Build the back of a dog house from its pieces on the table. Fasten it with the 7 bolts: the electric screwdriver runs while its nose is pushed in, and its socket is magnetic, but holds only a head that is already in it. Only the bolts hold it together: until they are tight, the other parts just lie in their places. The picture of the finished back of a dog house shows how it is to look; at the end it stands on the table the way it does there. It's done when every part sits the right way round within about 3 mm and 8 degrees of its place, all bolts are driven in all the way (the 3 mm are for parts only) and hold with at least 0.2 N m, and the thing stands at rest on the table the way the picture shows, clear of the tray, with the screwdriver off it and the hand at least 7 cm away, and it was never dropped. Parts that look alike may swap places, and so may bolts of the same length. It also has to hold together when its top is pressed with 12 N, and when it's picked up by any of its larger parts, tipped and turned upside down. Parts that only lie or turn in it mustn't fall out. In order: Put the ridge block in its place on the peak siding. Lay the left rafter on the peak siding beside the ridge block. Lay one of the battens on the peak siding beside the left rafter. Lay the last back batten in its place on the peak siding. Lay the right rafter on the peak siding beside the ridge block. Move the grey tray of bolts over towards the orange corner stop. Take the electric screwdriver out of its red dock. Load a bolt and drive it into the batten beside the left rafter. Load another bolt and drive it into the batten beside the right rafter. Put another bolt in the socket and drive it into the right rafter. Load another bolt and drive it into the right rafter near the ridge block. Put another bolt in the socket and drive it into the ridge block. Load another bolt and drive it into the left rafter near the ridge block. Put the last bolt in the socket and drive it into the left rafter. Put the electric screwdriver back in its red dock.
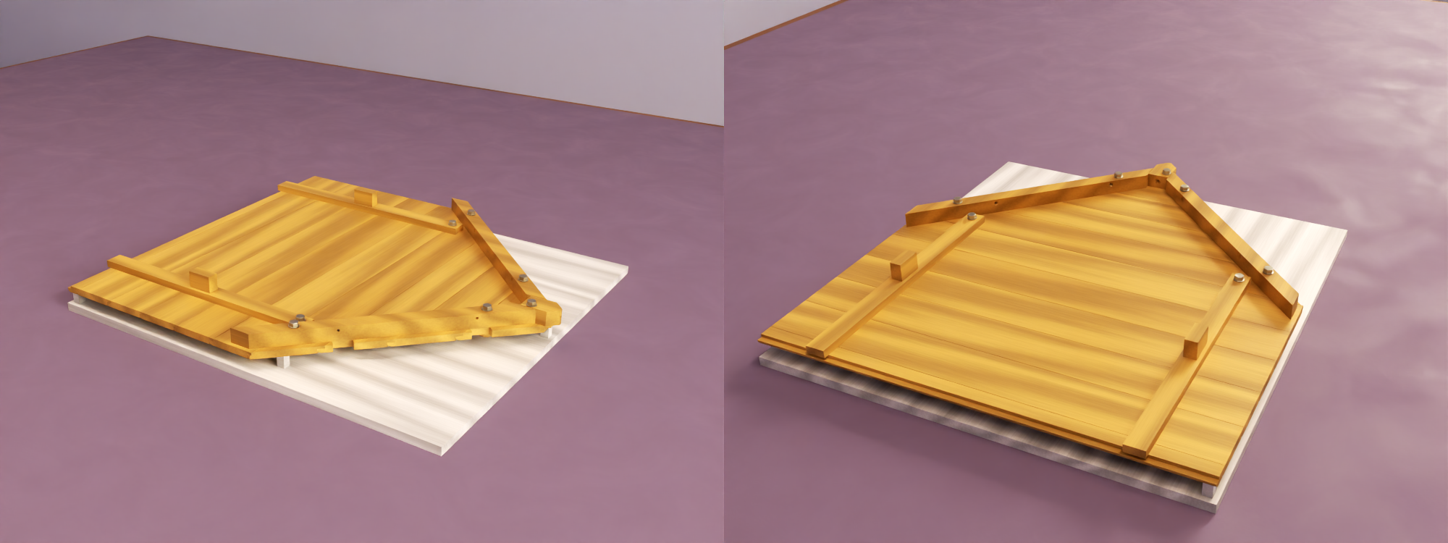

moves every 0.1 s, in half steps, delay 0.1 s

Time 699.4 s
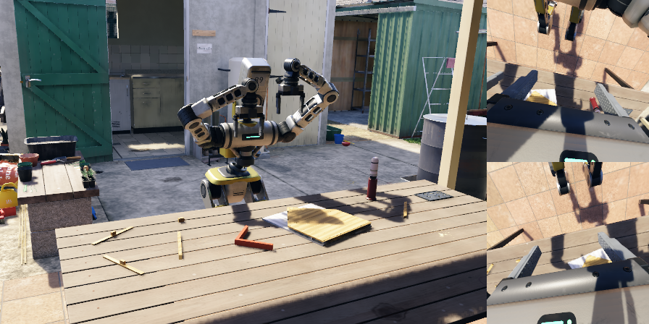C514 R506596737500600500591500541110e444575723 L554576777500600500591500541110e605555814

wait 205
R500498500 L500498500
R500490500 L500490500
R500478500e500478500 L500478500e500478500
R500466500e499460498 L500466500e503460500
R500454500e499450498 L500454500e503450500
R500448500e499446498 L500448500e503444500
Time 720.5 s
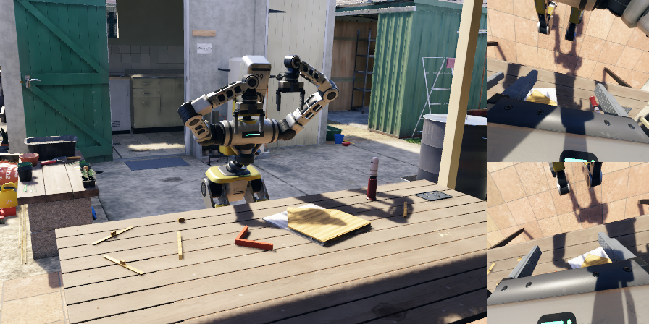C514 R506591737500600500591500541110e444570723 L554571777500600500591500541110e605550814

R500440500e499438498 L500440500e503436500
R500436500e499432496 L500434500e506430498
R500434500e500430493 L500434500e509424496
R500438500e499430488 L500438500e515424490
R500444500e498434484 L501442502e520428483
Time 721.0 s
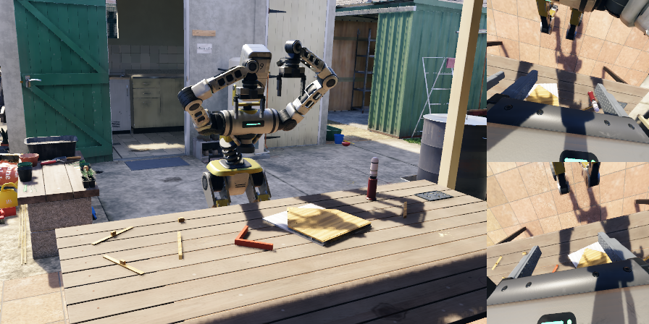C514 R506574737500600500591500541110e444554725 L554554776499600500591501541110e603535816

R500452500e498440480 L501450502e527432479
R500462500e497450478 L501460502e528442473
R500476500e498462477 L500474500e528454473
R500490500e496478481 L502486499e525470477
Le520482486
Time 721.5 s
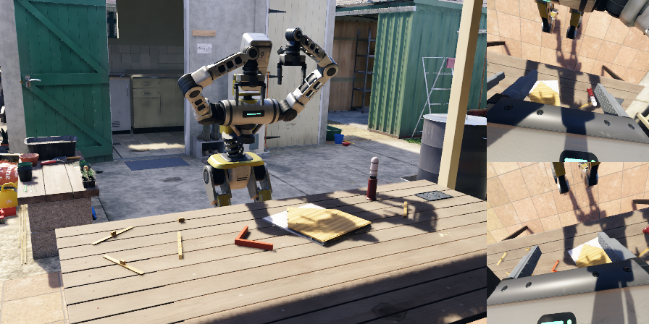C514 R506562737500600500591500541110e444542725 L554542777500600500591501541110e603523816

R500500500
hold
hold
hold
hold
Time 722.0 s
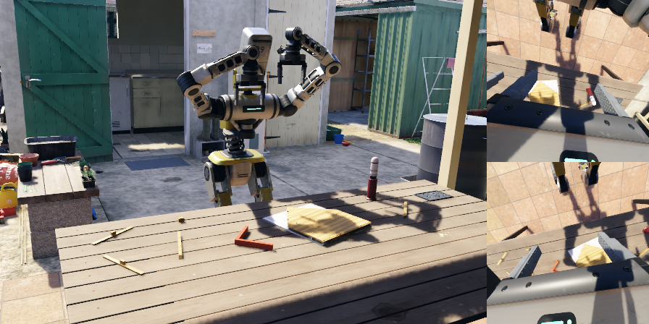C514 R506562737500600500591500541110e443540723 L554542776500600500591500541110e605521814

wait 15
L499502498
L500504493496498501500
L501504487493496500500
L503506480490496500500
L504510470486494500500
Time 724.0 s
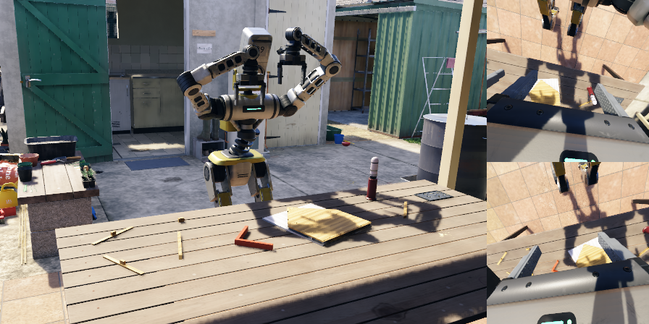C514 R506562737500600500591500541110e443540723 L554542775500600497590501543110e606521814

L503510463482492503500
L503510456478492503500
L506510449472492502500
L508508443470492502500
L509504437465494503500
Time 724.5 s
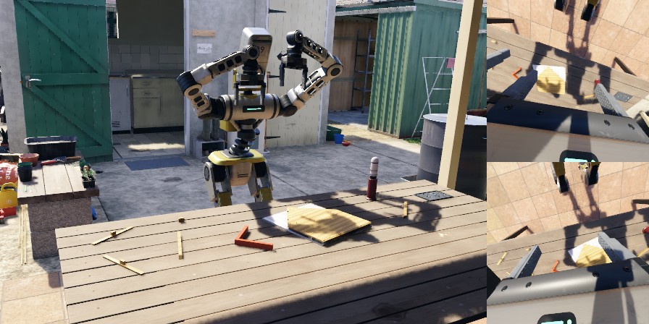C514 R506562737500600500591500541110e443540723 L556545764499598478587511548110e608523815

L511500433462494502500
L512494430458494503500
L512488428455496502500
L512482428451500500500
L509474430448504500500
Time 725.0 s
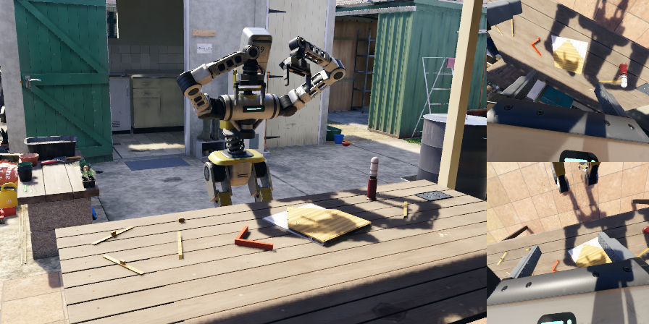C514 R506562737500600500591500541110e443540723 L559544745499583444584531545110e612527815

L505464435447506498500
L500456441443510496500
L494448450442516494500
L486442463441520490500
L478438476439524487500
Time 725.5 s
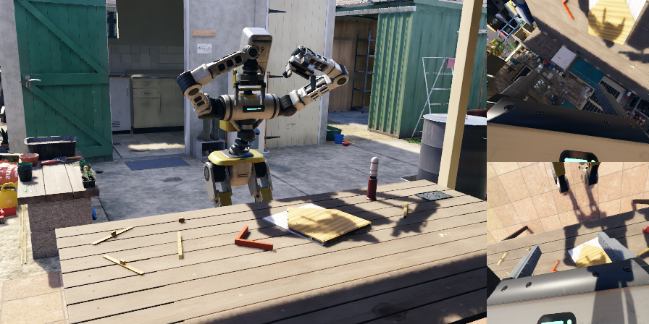C514 R506562737500600500591500541110e443540723 L560534728494545411588545517110e618534817

L470434489438530482500
L465432505437534473500e521532512
L462434522436534465500
L458440537434534456500e520534518
L459452549431534448500
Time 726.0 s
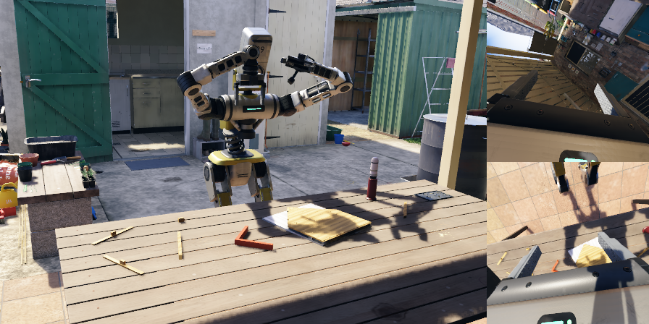C514 R506562737500600500591500541110e443540723 L551516727470492405593519469110e623542819

L460468558430530439500
L465486564429524435500
L469506564430520429500
L475528562431516427500
L482550557432514425500
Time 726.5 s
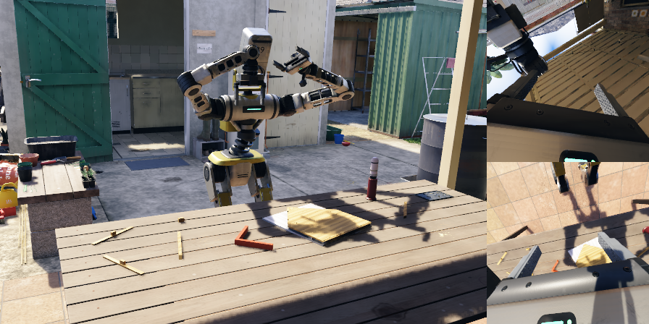C514 R506562737500600500591500541110e443540723 L541510743433468433570441459110e628552825

L490572549437514422500e511530522
L499588540442514421500
L509604533447512422500
L520614528452514421500
L535622522457514422500e505526521
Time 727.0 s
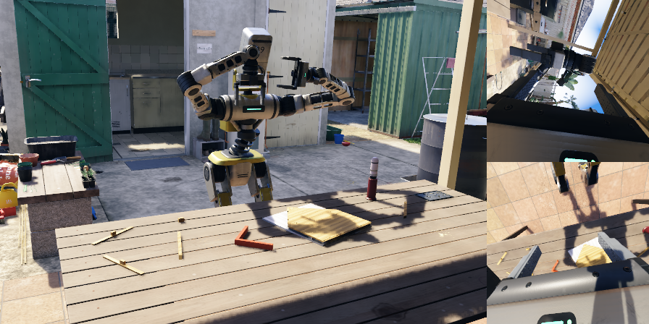C514 R506562737500600500591500541110e443540723 L539531755410496456502400505110e630560832

L549624517463514423500
L561624513471514425500
L571618514478516427500
L579610515485516430500e500518517
L585600516493514434500
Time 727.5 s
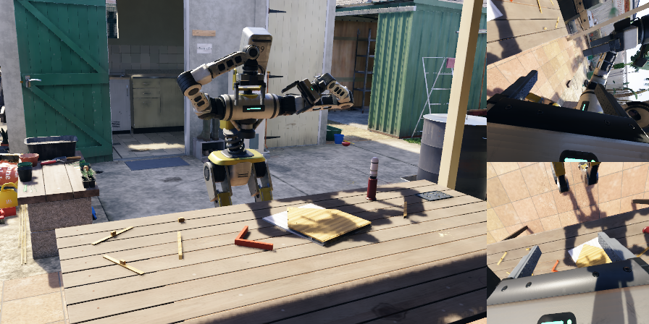C514 R506562737500600500591500541110e443540723 L554564760420546462441430540110e631565839

L590590517496514439500
L591578521500514444500
L589568525505512448500
L584556529508512453500
L577546529510510459500
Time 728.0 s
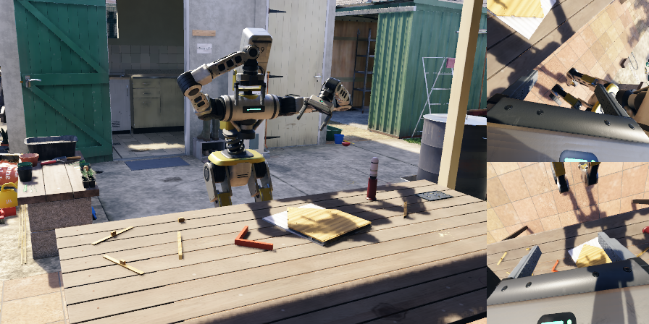C514 R506562737500600500591500541110e443540723 L578588766453583469419473552110e631569845

L571538528511508463500
L563530527510506469500
L552522525510506473500
L542516522509504479500
L534512517508502484500
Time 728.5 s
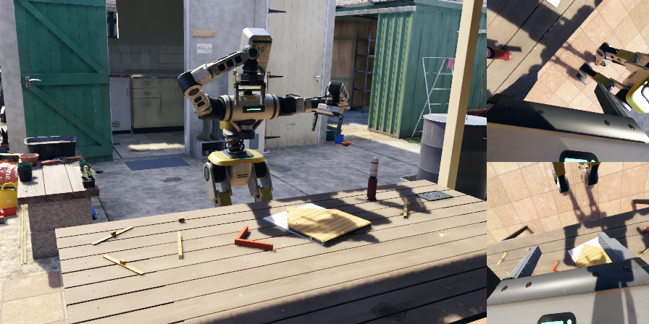C514 R506562737500600500591500541110e443540723 L597598774481596481418495557110e630570848

L525508514506502488500
L516504508504502492500
hold
L501500502
hold
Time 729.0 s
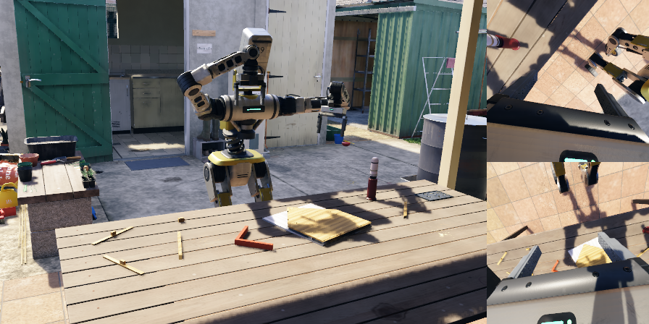C514 R506562737500600500591500541110e443540723 L603600777490598486419500558110e630570849

hold
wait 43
R499500498500502500500
R495504493502510499500
R490512485502522496500e483518493
R483522476503536493500 Le500506497
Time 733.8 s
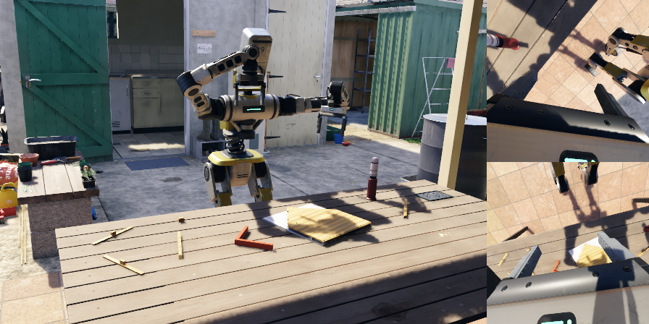C514 R506562737501600501592499538110e443541723 L603600777490598486419500558110e630570850

R475530469504550492500
R469538463506562491500e446538497
R462544461507572493500 Le502498499
R456552458509582491500
R449558460510588493500e427556518 L500502500
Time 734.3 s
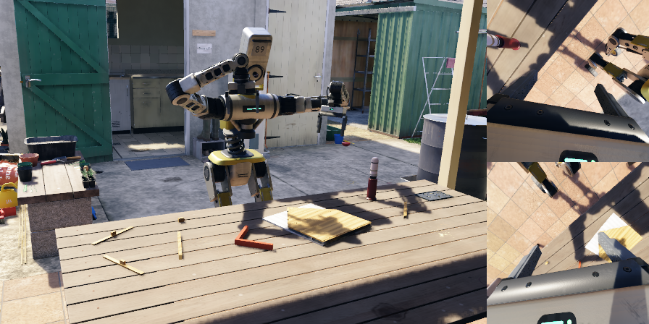C514 R498572728509600503599492487110e430550723 L603600777490598486419500558110e630571850

R445560463510590493500
R441562468511590495500
R439560477512588496500
R441556483510584497500e440542543
R445550488509578499500
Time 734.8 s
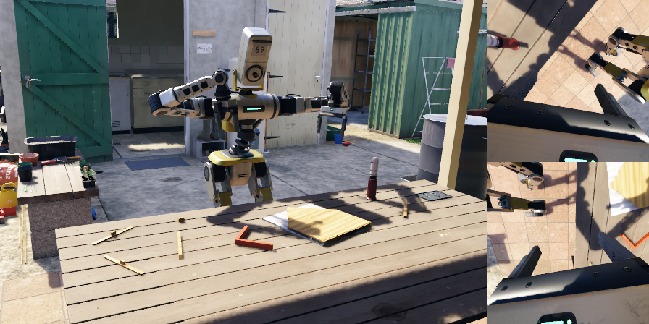C514 R483588718517599502554493416110e409564731 L603600777490598486419500558110e630571849

R451544493509568499500
R459538497507556500500
R467528499506542501500
R479518498503528500500
R490508500501514502500
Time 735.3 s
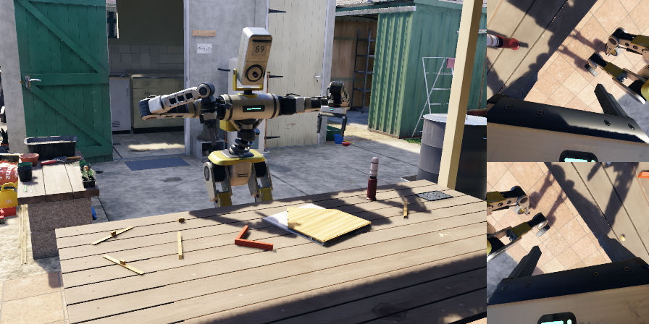C514 R470600716518598499496499400110e397570742 L603600777490598486419500558110e630571849

hold
R500500500
hold
hold
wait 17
B500500498
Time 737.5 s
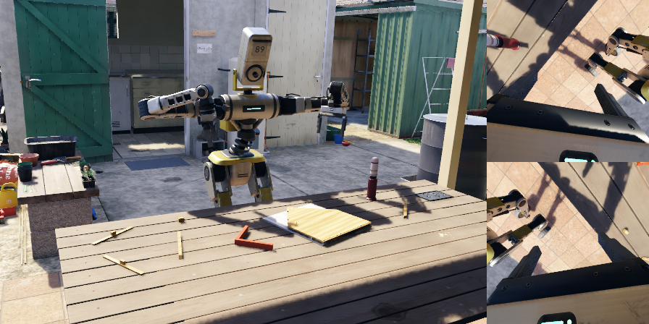C514 R469601716517598498490500400110e397571743 L603600777490598486419500558110e630571849

R496500501500502500500 L498500497 B501500492
R486500505500504500500 L494500487500504500500 B502500483
R479500508500506500500 L489500478500506500500 B503500474
R473500510500508500500 L487500475500506500500 B504500465
R472500512500508500500 L486500473500508500500 B504500456
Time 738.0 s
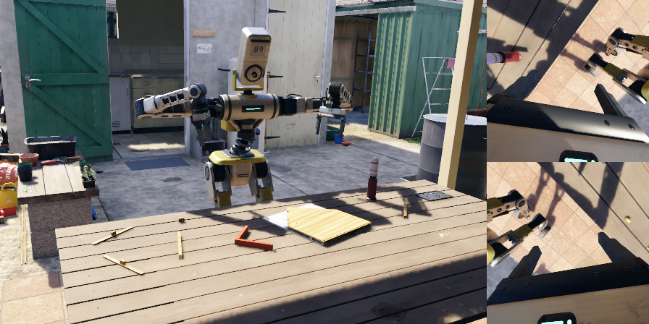C514 R459601719517598496480500402110e391571751 L599600767488598487425500566110e632570839

R474500511502506499500 L484500474500508500500 B505500449
R475500513502506499500 L484500477500508500500 B506499442
R478500513500506500500 L485500479500506500500 B507499436
R482500513500506500500 L483500483500506500500 B507500431
R486500512500506500500 L486500488500506500500 B508500427
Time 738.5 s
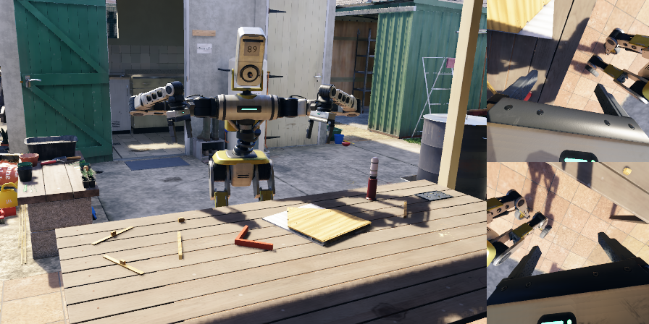C514 R432601732516598492454500411110e377572781 L580600738485598491447499584110e632570800

R489500513 L490500490 B508499424
R490502510500504500500 L489500491499502498500 B508499422
R493500507 L489500495499502498500 B508500421
R498500504 L496500498500502500500 B508500421
B508499423
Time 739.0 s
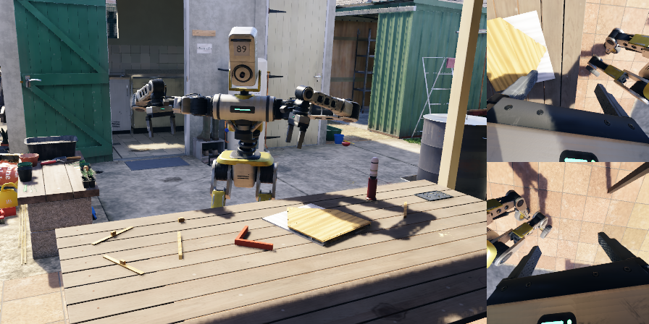C514 R408601756512598487427500432110e372573820 L549600713484599496477500597110e619569755

R499500498 L501500502 B508499426
R501500494 L505500504498498501500 B508500429
R506500491500498500500 L512500504 B507500434
R506500488501496502500 L514500502500496500500 B506500440
R504500485500494500500 L515500504500496500500 B506499447
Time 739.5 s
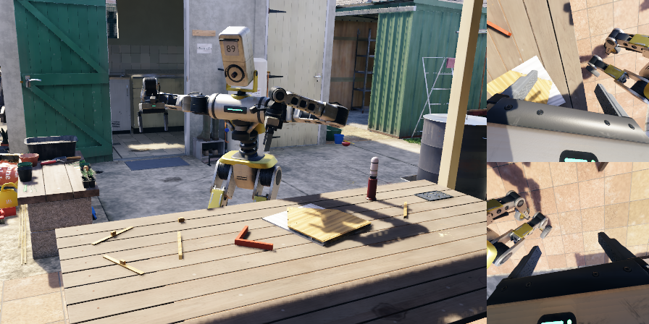C514 R395601778508598484412500453110e378573851 L521600700483598501503500600110e598570721

R505500479500494500500 L520500503500494500500 B505499454
R505500477500494500500 L524500503500494500500 B504500462
R506500474500494500500 L527500503500494500500 B503500470
R508500473500494500500 L530500504500492500500 B502500479
R506500471500492500500 L530500504500492500500 B501500489
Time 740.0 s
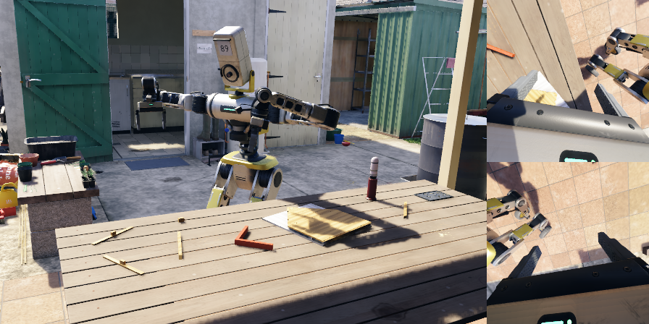C514 R391601786507598484408500462110e381572863 L509600697483598502513500599110e585570708

R506498471500492500500 L531500502500492500500 B504500497
R508498473500492500500 L528500502500492500500 B514500500
R503502480 L517502500 B530500500
R498504487 L506502498 B544500499
B551500499
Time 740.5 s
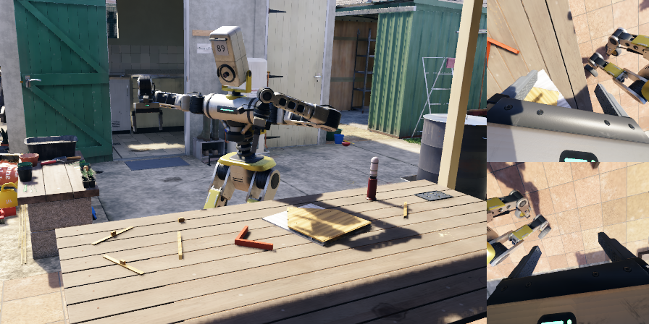C514 R388601774508598484410500457110e375571852 L509600690482598501508501600110e586571706

L500500497 B550500499
B544500499
B532500499
B515500500
L503498505500498500500
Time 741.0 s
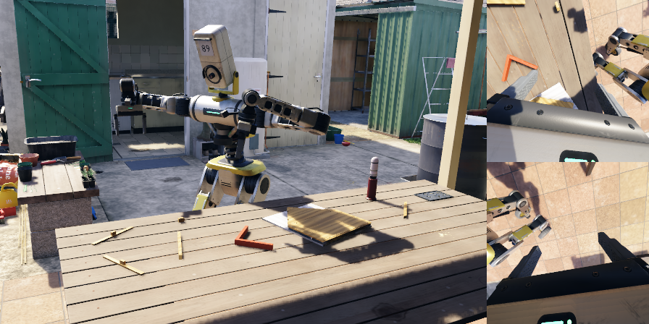C514 R374601754508598484409501458110e361571831 L495601670483599502509500600110e572571685

hold
R502498499500498500500
hold
R500500500
hold
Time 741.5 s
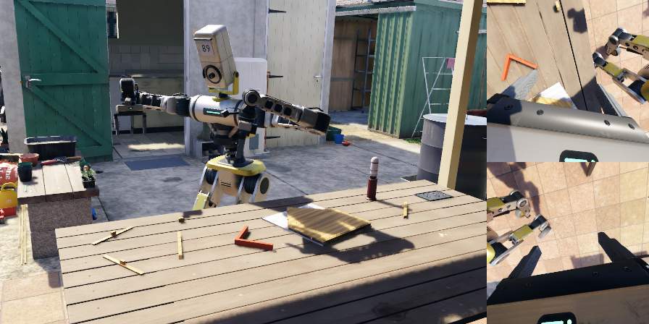C514 R375601755508598484410501457110e361571831 L496600671483599502508500600110e572571685

hold
hold
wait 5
B504500500
B513500500
B521500500
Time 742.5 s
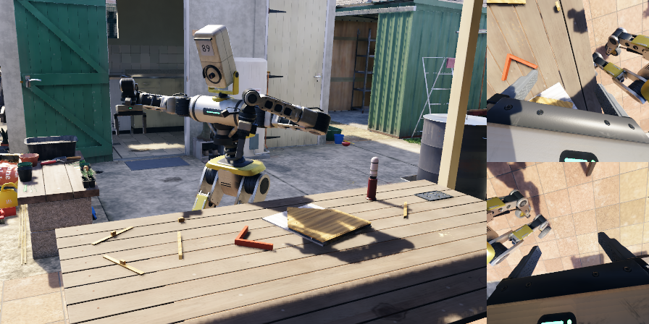C514 R374601754508598484410500457110e360571830 L496600671483598501508500600110e572571685

B520500500
B510500501
R503498500 L505498504 B503500506
R504498492500496500500 L513498505500496500500 B503500515
R505500477500494500500 L521500502500494500500 B506500524
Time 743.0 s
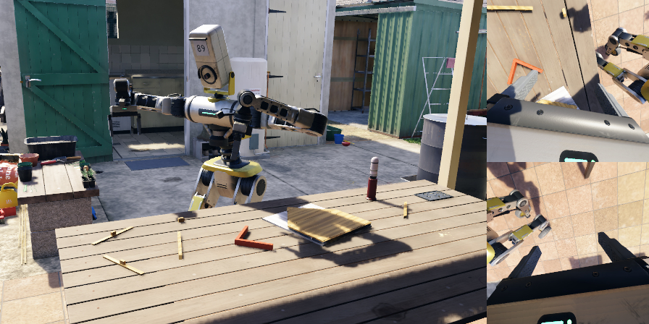C514 R370601747508598484410501456110e356571823 L493600665483599501507500600110e568571679

R506502471500494500500 L526502501500494500500 B510500533
R510500473500492500500 L529500506500492500500 B513501542
R510500473500492500500 L527500508500492500500 B516501549
R510500473500494500500 L526502506500494500500 B518501556
R511500477500494500500 L523500508500494500500 B520501562
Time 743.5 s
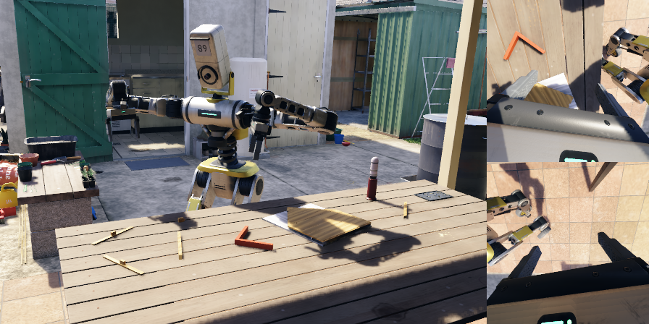C514 R375601721511598486421501439110e346570792 L512600665483599498486500599110e582572694

R511500480500494500500 L520500511500494500500 B522501568
R510500483500494500500 L519500509500494500500 B523501572
R510500486 L516500508 B524502575
R510500490498496501500 L511500509500496500500 B524502578
R509500491 L509500506 B525502579
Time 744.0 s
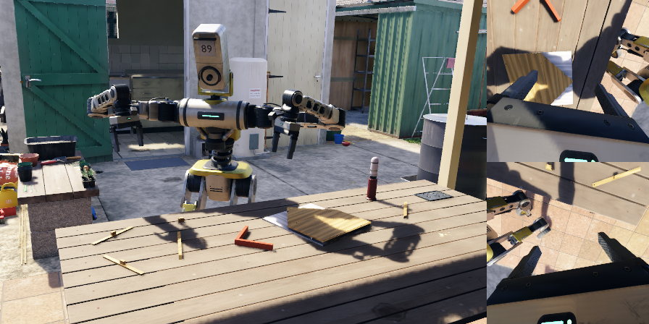C514 R391601680515598491444501417110e342570739 L539600670484598492456500590110e596572721

R505500497500498500500 L505500504 B525502579
B525502578
B524502576
R497498502 L497500500 B523501573
R492500503500502500500 L495500493 B521501569
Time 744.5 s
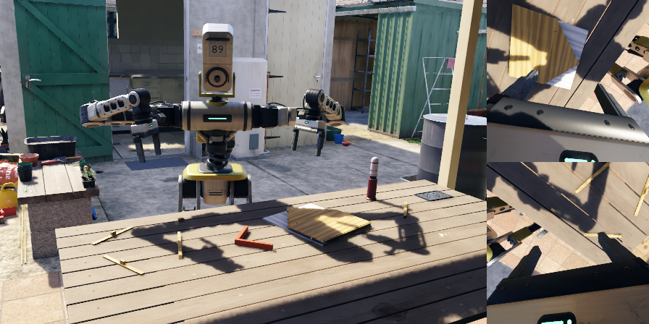C514 R420601645517598496473501404110e354570686 L563600682488598488430500571110e601572748

R489500505500504500500 L493500490500504500500 B520501564
R487500506500504500500 L494500487 B518501557
R483500507499504498500 L493500483500504500500 B516501550
R479500508499506498500 L492500481500506500500 B514501543
R477498509500506500500 L492500479500506500500 B511500535
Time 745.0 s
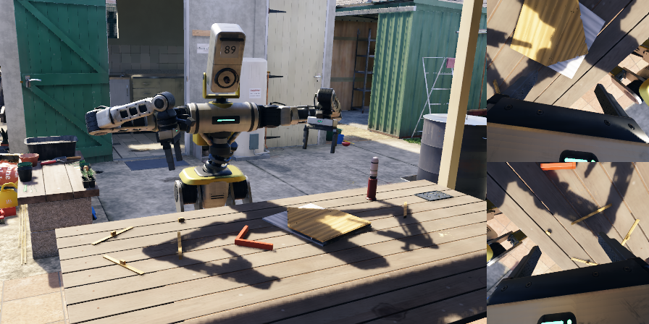C514 R444601626518598500494501400110e370570652 L576600692490598485417500555110e600572765

R476500507500506500500 L491500477500506500500 B508500527
R473500507500508500500 L489498474500508500500 B506500518
R471500508500508500500 L488498472500508500500 B503500508
R471500508500508500500 L489500471500508500500
R474500509500508500500 L489500478500506500500
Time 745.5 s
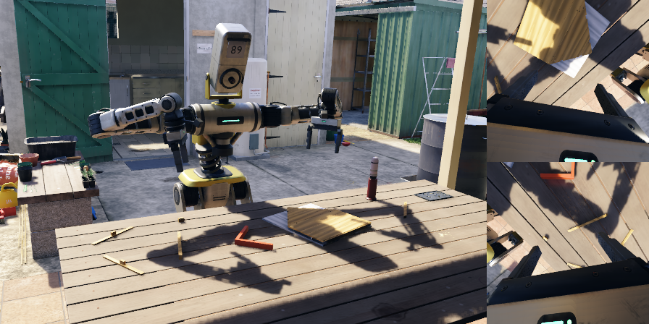C514 R447601622518598500495501400110e373571647 L578600690490598486416500554110e602571762

R483500504 L495500486500504500500
R494500502 L500502493
hold
R498500501 L499500498
hold
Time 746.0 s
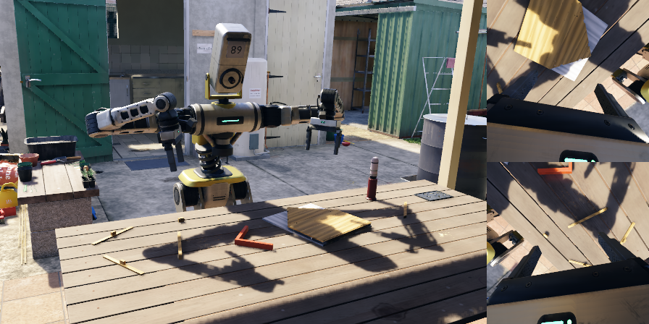C514 R444601623518598499492501400110e371571649 L577600687490598486417500556110e603571759

hold
hold
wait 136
R500502500500502500496 L498502497500500500497
R499508498503508500500 L491506491498502501500
R497516492506516501486 L481512484495504503491
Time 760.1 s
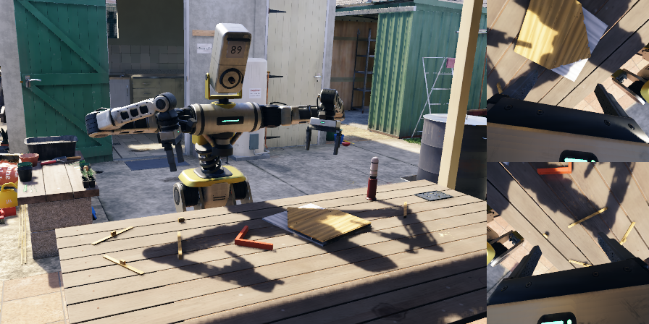C514 R444601623518598499491501400106e371571649 L577601686490598486417500556107e603571759

R497528485510528500500 L466520470492506506500
R497542478514538500483 L453526458490508507491
R498556470518548497500 L439532452490510510500
R499568464519554496484 L428536450488512511493
R498576462518556494500 L422536452487512509500
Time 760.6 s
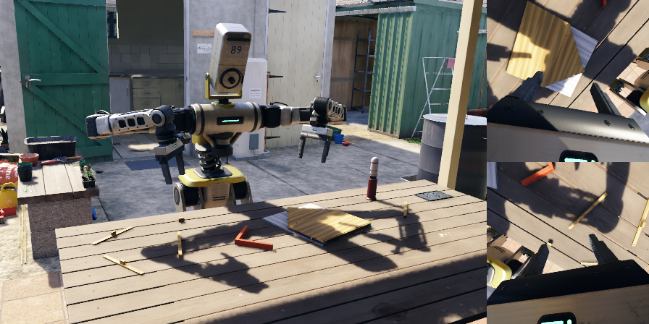C514 R443615616520598507453516413062e371574649 L562609675481596478423499563085e604573749

R497580461517558493488 L420534456487510509493
R494578457517558490500 L423534461488510511500
R495576455516556488495 L426536464488510511493e497514451
R499574457515556487500e500510500 L424540466490508510500
R499566461512556486500 L419542469490508510493
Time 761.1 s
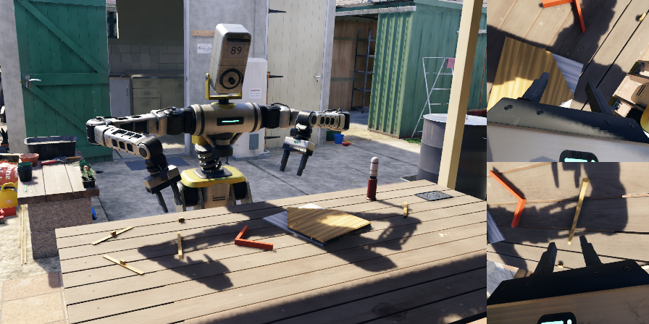C514 R442635606532594509420532450045e371577649 L543618664471591471428500570071e605577737

R500554466508548487500 L418544475490510510500
R500542473506538488500 L421542478490510510494
R499526481503528490500 L418538477491508511500
R497514490501516494500 L416538481493508510494
R498506497500508497500 L415538487491508509500
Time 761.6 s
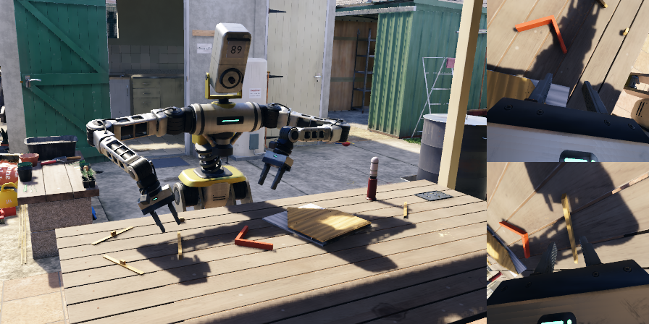C514 R442647598544590502411544485045e371579649 L520629657460585466435499576051e601585721

L414538492490508510495
L413536495491508511500
L416536499493508510500
L415540501493510510500
L416542506492510513500
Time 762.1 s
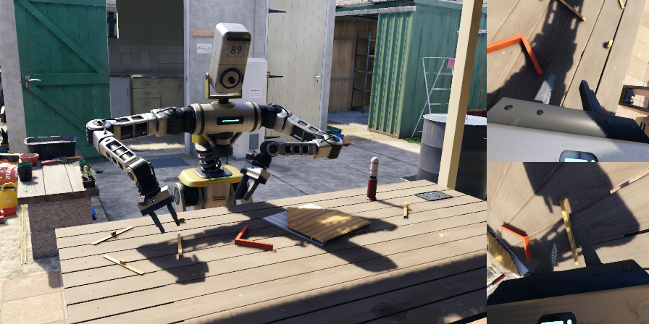C514 R442647598545589501411544487045e371579650 L496640656449578464441500581047e590599707

L416540510492510513500e453554479
L416538516491510511503
L415536519490510514500
L419534523492510516495
L426530528492510513500
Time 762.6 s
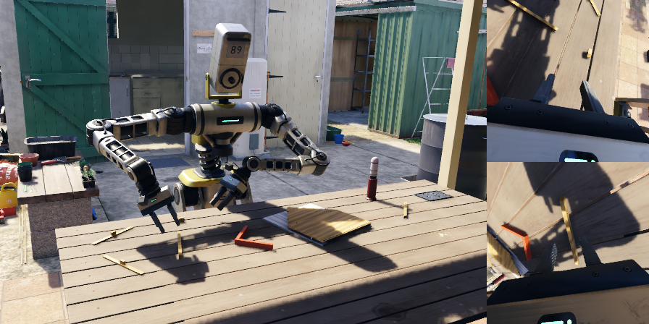C514 R442647598545589501411544487045e371579650 L472651659436568464450500587046e577615701

L440522526493510510500
L458516517496506508500e477520502
L475510510499504506500
hold
hold
